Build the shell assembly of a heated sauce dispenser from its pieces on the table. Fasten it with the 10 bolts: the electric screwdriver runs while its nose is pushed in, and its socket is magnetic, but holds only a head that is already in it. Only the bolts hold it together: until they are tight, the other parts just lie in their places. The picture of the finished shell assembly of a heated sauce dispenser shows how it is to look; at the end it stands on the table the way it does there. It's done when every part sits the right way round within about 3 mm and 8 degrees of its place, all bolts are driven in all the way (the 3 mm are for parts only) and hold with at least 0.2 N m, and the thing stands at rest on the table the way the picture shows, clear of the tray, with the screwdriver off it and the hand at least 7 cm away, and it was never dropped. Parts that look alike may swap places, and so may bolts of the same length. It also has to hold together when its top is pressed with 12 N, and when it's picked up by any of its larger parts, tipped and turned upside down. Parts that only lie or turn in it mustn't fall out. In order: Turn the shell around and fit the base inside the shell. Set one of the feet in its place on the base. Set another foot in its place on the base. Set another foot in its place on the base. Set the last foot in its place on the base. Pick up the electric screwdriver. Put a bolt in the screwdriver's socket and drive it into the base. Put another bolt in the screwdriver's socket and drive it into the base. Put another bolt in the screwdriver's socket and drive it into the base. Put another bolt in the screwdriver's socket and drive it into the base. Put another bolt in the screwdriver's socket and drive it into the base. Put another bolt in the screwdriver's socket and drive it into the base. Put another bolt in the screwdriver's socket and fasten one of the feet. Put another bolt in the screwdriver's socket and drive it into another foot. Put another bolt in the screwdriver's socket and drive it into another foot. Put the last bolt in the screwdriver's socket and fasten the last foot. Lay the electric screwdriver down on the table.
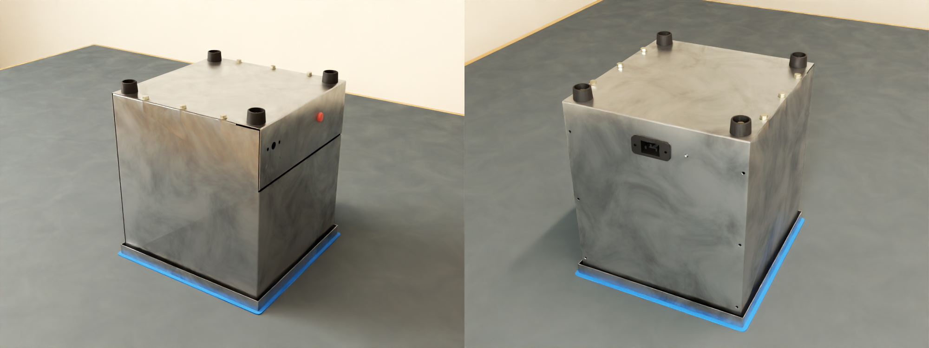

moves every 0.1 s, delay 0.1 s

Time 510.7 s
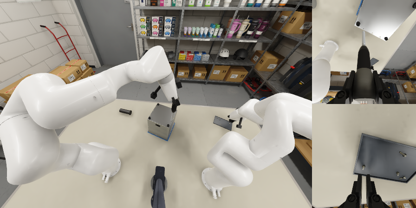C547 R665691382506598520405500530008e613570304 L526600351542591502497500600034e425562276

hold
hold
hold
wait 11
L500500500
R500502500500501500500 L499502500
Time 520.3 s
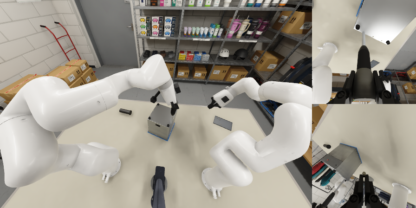C547 R602651387430568481568557454002e619572303 L526608351542591501497500600034e425562275

R467486503526472522500
R468487503526474522500
R469487502527476522500 L500506500
R469485503529477523500
R469486502530478524500e520520507
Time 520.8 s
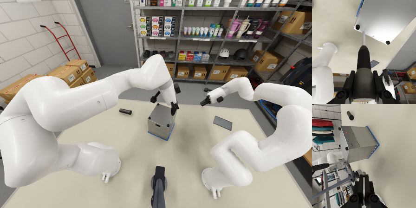C547 R586644388418550472546587520002e627578306 L526608351542591501497500600034e425562274

R470487503530480525500
R468488502530482525500
R467488501531485525500
R467490499532486526500
R469492497531489526500
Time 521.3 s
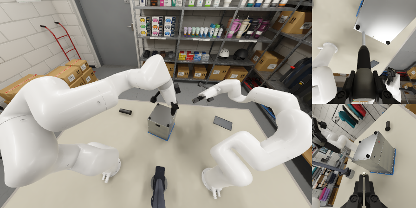C547 R569637389411528465493569572002e636589310 L526608351542591502497500600034e425562274

R466493495532490527500
R469495494530492525500
R474497493527494523500 L500506500
R480499493521496518500
R486500495515498512500
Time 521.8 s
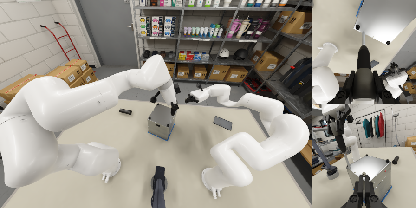C547 R554634386409507460461513591002e643602313 L526608351542591501497500600034e425562274

R493500497508499507500
hold
hold
hold
hold
